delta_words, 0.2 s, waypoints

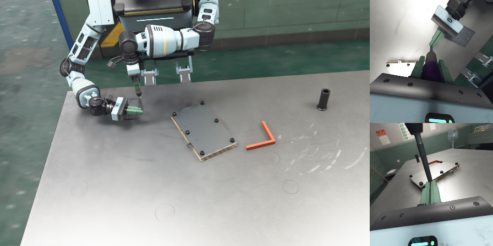R -291 1183 1265, 98 8 -16, -16 0 -99, 2. L -283 1022 1263, 0 100 0, -19 0 98, 34. Base. Camera 1287, -5 71 70, 100 8 0

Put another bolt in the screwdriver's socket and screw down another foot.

R open 15 L down 1 away 1 tipaway 0 close 34
